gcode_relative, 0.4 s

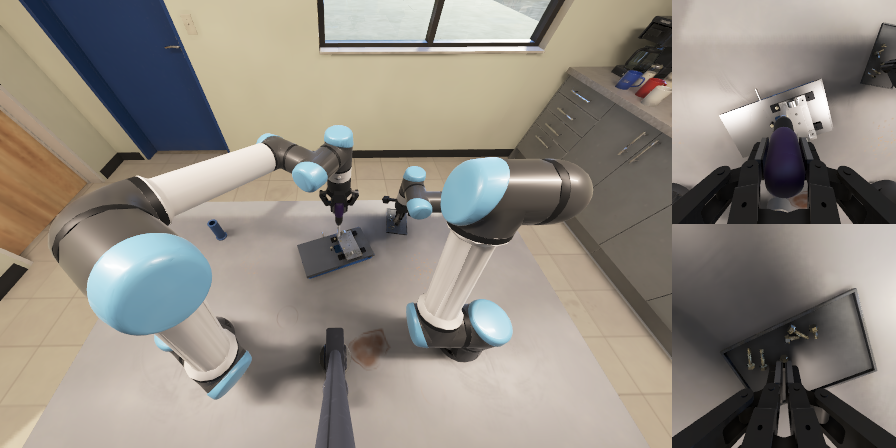R 545 -299 788, -1 0 -100, 82 -58 -1, 3. L 448 -20 1005, 0 -1 -100, 0 -100 1, 34. Camera -86 -1 1616, 60 -1 -80, -1 -100 0

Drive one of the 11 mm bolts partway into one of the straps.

T1 G91 G1 X0.0 Y0.0 Z0.0 A0.0 B0.0 C0.0 S0.0
T2 G91 G1 X0.0 Y0.0 Z0.0 A0.0 B0.0 C0.0 S24.6
